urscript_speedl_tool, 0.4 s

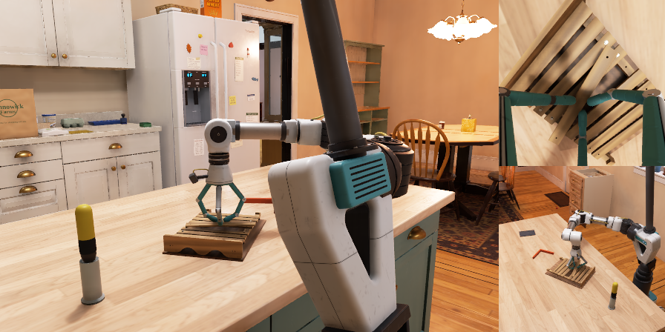R -89 414 1085, 0 100 0, -2 0 100, 21, tips 0 -18 167, 13 9 167, -13 9 166. Base. Camera 446, 0 20 98, 100 1 0

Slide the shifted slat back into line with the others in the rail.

speedl(in_tool([0.018, 0.043, 0.019, 0.00, 0.01, 0.52]), a=5)
rq_move(246)
set_thumb([0.000, 0.000, 0.000])
set_index([0.000, 0.000, 0.000])
set_middle([0.000, 0.000, 0.000])
set_base([0.000, 0.000, 0.000])
